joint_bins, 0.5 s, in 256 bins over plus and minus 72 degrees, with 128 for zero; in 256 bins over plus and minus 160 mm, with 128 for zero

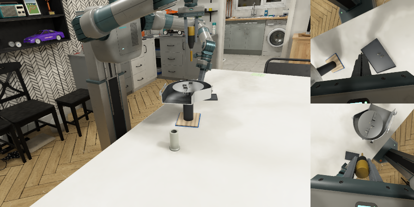R joints 104 -1 -81 101 -75 95 -14, 442 135 389, 0 1 -100, -89 -46 0, 36. L joints 68 65 -94 121 -93 59 -133, 441 255 81, -8 -38 -92, 9 92 -39, 2. Torso joints 743. Base. Camera 925 -927 563, -52 74 -42, 83 55 -8

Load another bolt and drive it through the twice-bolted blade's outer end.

128 128 128 128 128 128 128 52 122 133 135 118 166 121 135 0 128 128 128 128
